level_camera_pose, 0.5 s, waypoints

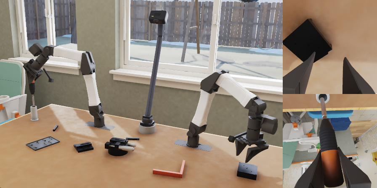R -676 473 1841, -69 72 13, -19 0 -98, 36. L 484 669 1275, 1 100 3, -34 -3 94, 63. Camera 728, 1 28 96, 100 -2 0
R331618710431572513481500402036 L621667569501600503466497594063

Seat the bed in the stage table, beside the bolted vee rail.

R331618710431572513482500402026 L626668568501600504421498561063
